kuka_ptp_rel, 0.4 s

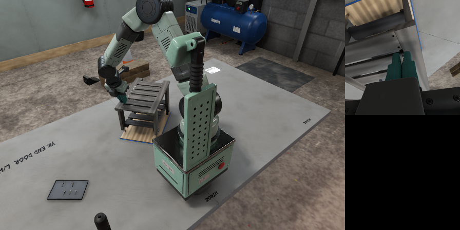R joints -3 30 25 117 -48 44 -59, 424 73 991, 17 -28 -94, 86 52 -1, 6. Camera -491 473 1644, 63 -48 -61, -62 -79 -2

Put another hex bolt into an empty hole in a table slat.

PTP_REL {A1 -0.25, A2 0.66, A3 -0.55, A4 0.17, A5 -0.78, A6 -0.72, A7 0.68}
GRIP(0.0)
